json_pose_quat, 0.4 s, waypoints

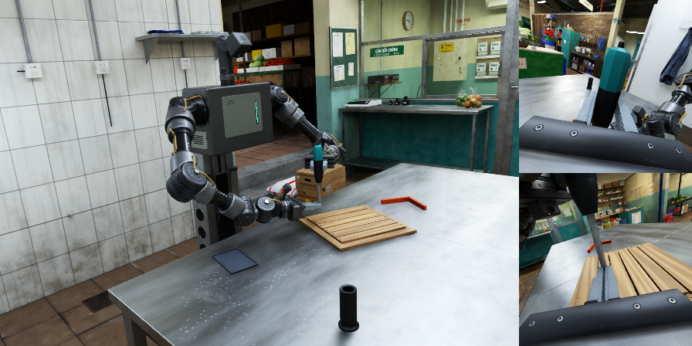R 515 -8 94, 42 90 -11, 91 -43 0, 2. L 524 -5 241, 58 -82 0, -82 -58 0, 32. Base. Camera 1369 -1083 588, -71 66 -25, 69 72 -7
{"right": {"position": [0.515, -0.008, 0.094], "rotation": [0.358, -0.628, -0.399, -0.564], "gripper": 0.002}, "left": {"position": [0.524, -0.005, 0.241], "rotation": [0.326, 0.628, -0.326, 0.627], "gripper": 0.032}, "base": [0.000, 0.000, 0.000]}

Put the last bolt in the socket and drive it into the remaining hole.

{"right": {"position": [0.515, -0.008, 0.096], "rotation": [0.360, -0.625, -0.399, -0.566], "gripper": 0.003}, "left": {"position": [0.525, -0.006, 0.244], "rotation": [0.327, 0.628, -0.326, 0.627], "gripper": 0.000}}
